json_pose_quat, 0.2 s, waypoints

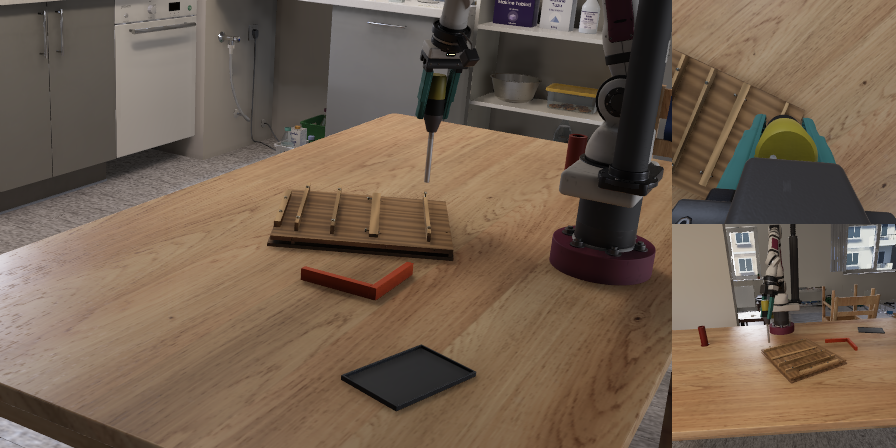R 363 -70 200, 21 -20 -96, -70 -71 0, 38. Camera -309 1556 567, 44 -84 -32, -87 -49 6
{"arm": {"position": [0.363, -0.070, 0.200], "rotation": [0.054, 0.915, -0.375, 0.137], "gripper": 0.038}}

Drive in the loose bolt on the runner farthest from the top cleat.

{"arm": {"position": [0.362, -0.069, 0.199], "rotation": [0.055, 0.915, -0.375, 0.136], "gripper": 0.028}}
